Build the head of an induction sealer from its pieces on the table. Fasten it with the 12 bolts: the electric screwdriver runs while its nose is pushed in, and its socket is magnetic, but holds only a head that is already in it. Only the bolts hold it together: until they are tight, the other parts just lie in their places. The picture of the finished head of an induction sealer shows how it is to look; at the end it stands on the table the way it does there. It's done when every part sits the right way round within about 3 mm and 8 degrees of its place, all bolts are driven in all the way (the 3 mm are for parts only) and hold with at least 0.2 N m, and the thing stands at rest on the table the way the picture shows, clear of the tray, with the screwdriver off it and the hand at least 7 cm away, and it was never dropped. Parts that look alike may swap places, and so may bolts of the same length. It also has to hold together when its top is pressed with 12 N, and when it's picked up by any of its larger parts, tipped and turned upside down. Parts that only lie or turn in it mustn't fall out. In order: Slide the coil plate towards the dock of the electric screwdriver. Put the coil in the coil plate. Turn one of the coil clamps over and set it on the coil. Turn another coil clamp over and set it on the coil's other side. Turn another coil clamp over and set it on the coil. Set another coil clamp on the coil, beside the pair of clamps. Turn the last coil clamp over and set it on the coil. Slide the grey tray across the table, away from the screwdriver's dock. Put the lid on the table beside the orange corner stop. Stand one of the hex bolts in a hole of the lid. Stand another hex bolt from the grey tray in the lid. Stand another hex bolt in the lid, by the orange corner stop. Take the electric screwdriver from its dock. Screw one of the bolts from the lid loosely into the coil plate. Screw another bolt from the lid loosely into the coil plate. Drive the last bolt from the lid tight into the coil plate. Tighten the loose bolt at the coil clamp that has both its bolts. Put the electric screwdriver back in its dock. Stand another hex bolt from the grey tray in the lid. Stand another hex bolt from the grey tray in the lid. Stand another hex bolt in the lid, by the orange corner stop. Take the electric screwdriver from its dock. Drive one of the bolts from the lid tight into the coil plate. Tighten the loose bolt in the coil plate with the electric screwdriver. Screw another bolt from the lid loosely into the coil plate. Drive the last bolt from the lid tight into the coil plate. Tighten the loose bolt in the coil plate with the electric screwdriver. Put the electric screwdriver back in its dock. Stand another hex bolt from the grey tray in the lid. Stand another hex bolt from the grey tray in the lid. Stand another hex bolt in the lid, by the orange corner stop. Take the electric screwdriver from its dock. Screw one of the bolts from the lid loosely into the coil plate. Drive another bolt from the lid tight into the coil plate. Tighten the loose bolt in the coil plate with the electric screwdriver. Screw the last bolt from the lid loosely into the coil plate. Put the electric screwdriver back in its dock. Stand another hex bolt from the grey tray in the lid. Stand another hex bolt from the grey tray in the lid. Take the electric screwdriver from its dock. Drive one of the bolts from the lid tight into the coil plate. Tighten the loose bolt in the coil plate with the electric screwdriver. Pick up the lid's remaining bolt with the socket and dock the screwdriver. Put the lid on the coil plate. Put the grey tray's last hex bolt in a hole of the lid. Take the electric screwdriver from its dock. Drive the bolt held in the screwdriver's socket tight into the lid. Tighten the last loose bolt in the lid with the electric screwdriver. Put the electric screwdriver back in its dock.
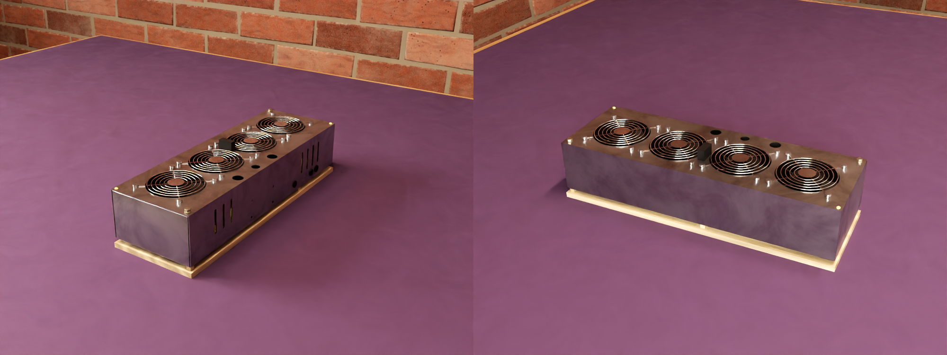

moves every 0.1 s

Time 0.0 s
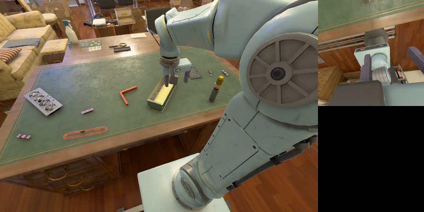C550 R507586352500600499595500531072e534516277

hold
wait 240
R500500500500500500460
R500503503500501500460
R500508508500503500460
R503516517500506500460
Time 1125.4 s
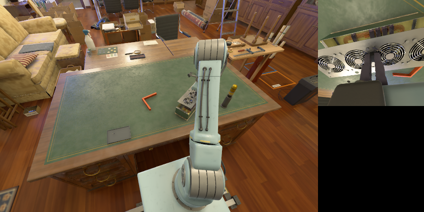C550 R564657417500600499439499421007e541556357

hold
hold
hold
hold
R500499500500501500500
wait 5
R500504500
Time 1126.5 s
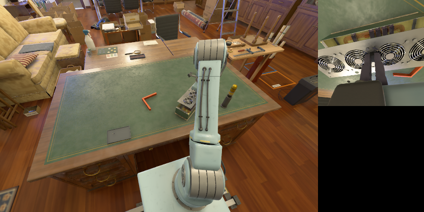C550 R564657417500600499439499421007e541557357

R500510501500500501500
R500516501500501501500
R500518500501501501500
R499517500
R500512501
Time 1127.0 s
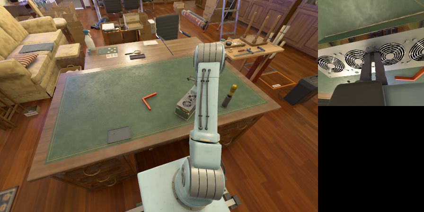C550 R564665417499600499438499422007e542561360

R500507500
R500504499
hold
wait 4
R500499499
R500496499
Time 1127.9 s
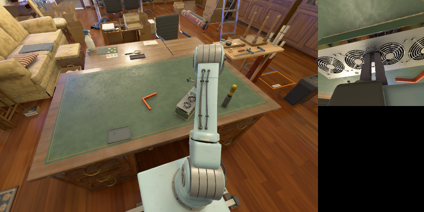C550 R564668418499600500438500421007e542562360

R499494499
hold
R499498499
R500500499
R501501500
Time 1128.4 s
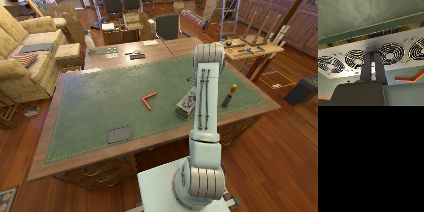C550 R564667417499600499438499422007e542561360

R501502500
R500502500
hold
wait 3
R500499500
R500502499
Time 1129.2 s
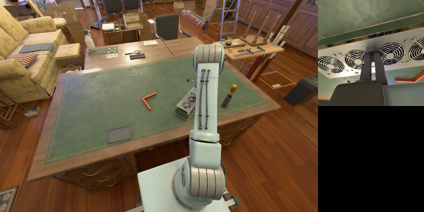C550 R564668417499600499438499422007e542562360

R500506499
R500508499
R500507500
R500504500
R499503500
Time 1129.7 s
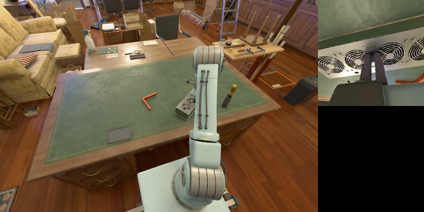C550 R564671417499600499438499422007e543564362

R500502500
R500502500
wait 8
R500501501
hold
R499501500
hold
R499500500
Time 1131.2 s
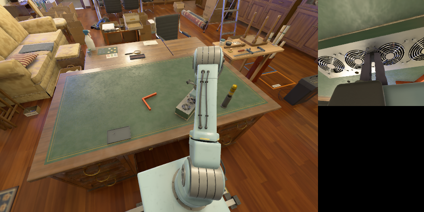C550 R564672417499600500438499421007e543565362

R500500500500501500500
R501500500
hold
R501500501500500500500
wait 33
R501501501500500500514
R501501501500500500507
hold
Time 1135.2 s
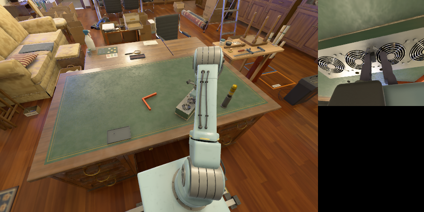C550 R564672417499600500438499421014e543565362

hold
hold
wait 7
R500500501
R500498501
R500494501
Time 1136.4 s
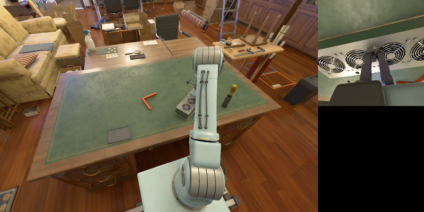C550 R564672417499600500438499421014e543565362

R500488501
R500484500
R500484500
R500485500
R500489500
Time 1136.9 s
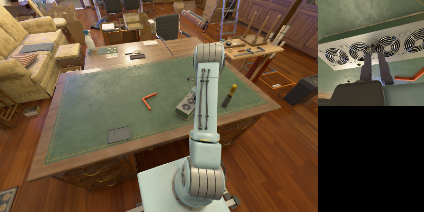C550 R564664418499600500438499421014e542561359

R500493500
hold
hold
R500500500
hold
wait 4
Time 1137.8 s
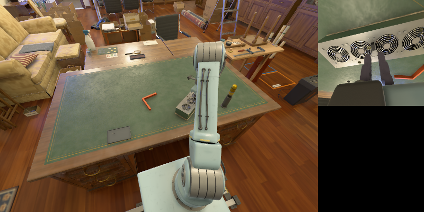C550 R564663418499600500438499421014e542560359

hold
hold
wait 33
R499500499
R493501497500499501500
R484502494501498502500
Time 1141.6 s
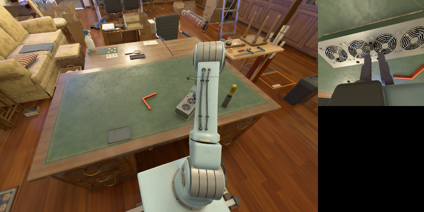C550 R562663417498600500439499421014e541559359

R472504488503497504500
R462506484504496505500e498485489
R456506481505495506500
R453506479505495507500
R452506478504495507500
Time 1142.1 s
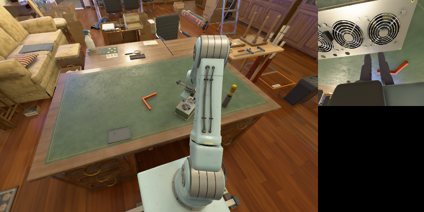C550 R540666407487599507446499416014e540552353

R451507478504495507500
R451507477504495508500
R451507476504495508500
R453507475504495508500
R452508475504495508500
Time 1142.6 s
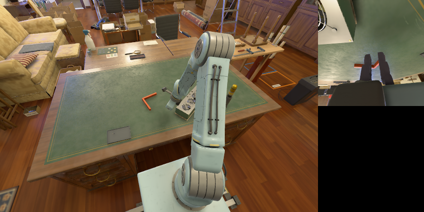C550 R514670394472595513454499411014e541549351

R453505477504495508500
R451503477504495508500
R452502477503495508500
R453501477503495508500
R452500478503495508500
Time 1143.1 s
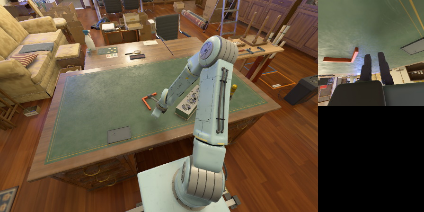C550 R487672381458589516463499407014e547555355

R451499479503495508500
R450499480503495509500e497522516
R450499480503494509500
R450501478503494508500
R450502476502495508500
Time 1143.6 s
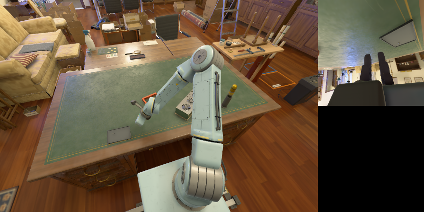C550 R460672369443581515472499404014e543567363

R450502477502495509500
R451502478502495509500
R453506478502495508500
R457511478502495507500
R464519480502496507500
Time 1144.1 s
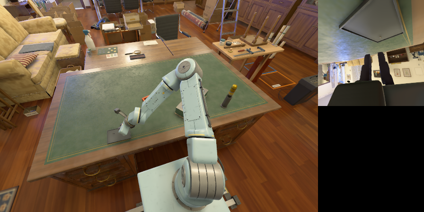C550 R435675356431571512482499402014e531585372

R473523484501497506500
R482521489501498504500
R489515493
R495508496500499501500
hold
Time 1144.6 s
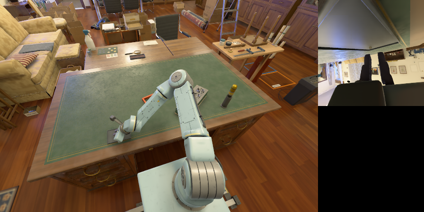C550 R428684352427567511484499401014e525601376

hold
hold
hold
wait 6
R498502501500499500500
R495504502500497500500
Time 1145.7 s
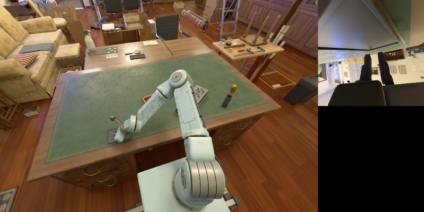C550 R428684352427567511485499401014e525602376

R491507503500495500500
R488510504500494500500
R489509504500495500500
R492504502
R496501500500499500500
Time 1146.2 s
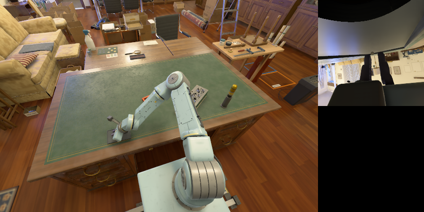C550 R423688354426567505493499400014e521604376

hold
hold
hold
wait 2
R500502500
R500503500
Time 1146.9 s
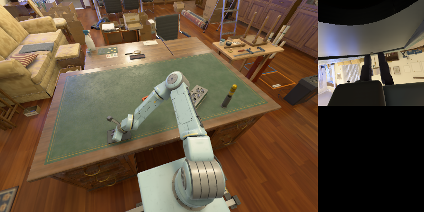C550 R422688353426567504493499400014e520604376

R501504500
hold
R500500500
hold
hold
